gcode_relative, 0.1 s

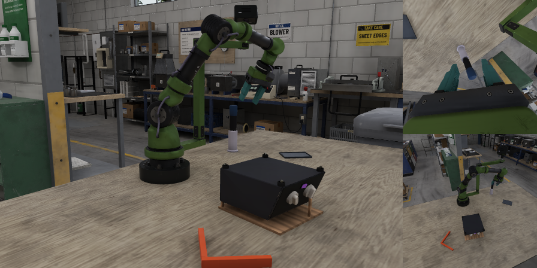R 83 387 238, -45 -3 -89, -43 -87 25, 54. Camera 821 -805 378, -62 76 -20, 77 64 0

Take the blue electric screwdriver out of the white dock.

G91 G1 X-9.1 Y6.1 Z1.1 A1.8 B-0.2 C3.5 S53.7
